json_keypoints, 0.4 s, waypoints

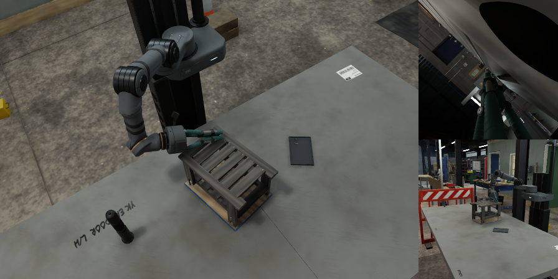R 487 -86 227, 26 93 -26, -7 -25 -97, 9. Base. Camera 1176 -459 1242, -54 26 -80, 53 84 -8
{"arm": {"points": [455.7, -198.0, 258.2, 487.6, -82.6, 241.5, 485.6, -89.9, 213.0]}, "base": [0.0, 0.0, 0.000]}

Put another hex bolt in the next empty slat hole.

{"arm": {"points": [457.5, -196.8, 259.2, 489.5, -81.6, 241.8, 487.6, -88.5, 214.7]}}
